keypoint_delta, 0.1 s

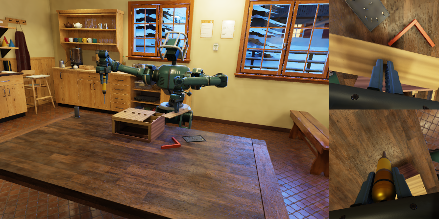R -457 256 1629, 0 100 0, 55 0 83, 31. L 102 399 1409, 0 100 0, -60 0 -80, 7. Base. Camera 1369, 1 27 96, 100 -5 0

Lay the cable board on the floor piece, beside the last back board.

R500499500518499525483499474 L451501513503500505492500495 B500500500
